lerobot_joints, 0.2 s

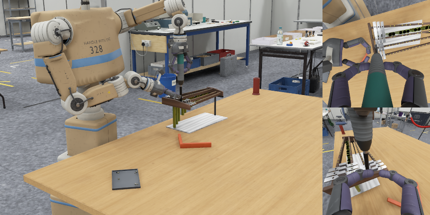R joints 9 -7 -52 100 7 -45 89, 396 135 179, 63 65 -42, 72 -70 0, 10, tips 0 -14 130, 0 13 131. L joints 111 18 -100 96 -84 19 50, 393 165 275, 0 0 -100, 46 89 0, 24, tips 0 22 129, 0 -19 130. Torso joints 540. Base. Camera 1088 -1553 640, -40 87 -27, 91 41 -3
{"right_j1.pos": 8.7, "right_j2.pos": -7.1, "right_j3.pos": -52.0, "right_j4.pos": 99.6, "right_j5.pos": 7.3, "right_j6.pos": -44.8, "right_j7.pos": 89.2, "right_grip.pos": 8, "right_thumb_x.pos": 0.0, "right_thumb_y.pos": -13.5, "right_thumb_z.pos": 129.9, "right_index_x.pos": 0.0, "right_index_y.pos": 13.3, "right_index_z.pos": 130.7, "left_j1.pos": 110.9, "left_j2.pos": 18.2, "left_j3.pos": -100.0, "left_j4.pos": 95.9, "left_j5.pos": -84.5, "left_j6.pos": 18.8, "left_j7.pos": 49.8, "left_grip.pos": 19, "left_thumb_x.pos": 0.0, "left_thumb_y.pos": 21.8, "left_thumb_z.pos": 129.3, "left_index_x.pos": 0.0, "left_index_y.pos": -18.8, "left_index_z.pos": 129.9, "t1.pos": 540.1, "forward.pos": 0.0, "left.pos": 0.0, "turn_left.pos": 0.0}

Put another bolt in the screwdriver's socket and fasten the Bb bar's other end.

{"right_j1.pos": 8.6, "right_j2.pos": -7.1, "right_j3.pos": -52.1, "right_j4.pos": 99.6, "right_j5.pos": 7.3, "right_j6.pos": -44.8, "right_j7.pos": 89.2, "right_grip.pos": 8, "right_thumb_x.pos": 0.0, "right_thumb_y.pos": -13.9, "right_thumb_z.pos": 130.0, "right_index_x.pos": 0.0, "right_index_y.pos": 13.3, "right_index_z.pos": 130.6, "left_j1.pos": 109.7, "left_j2.pos": 18.3, "left_j3.pos": -100.5, "left_j4.pos": 96.4, "left_j5.pos": -83.8, "left_j6.pos": 17.5, "left_j7.pos": 50.1, "left_grip.pos": 7, "left_thumb_x.pos": 0.0, "left_thumb_y.pos": 8.2, "left_thumb_z.pos": 122.4, "left_index_x.pos": 0.0, "left_index_y.pos": 2.2, "left_index_z.pos": 118.1, "t1.pos": 539.7, "forward.pos": 0.0, "left.pos": 0.0, "turn_left.pos": 0.0}
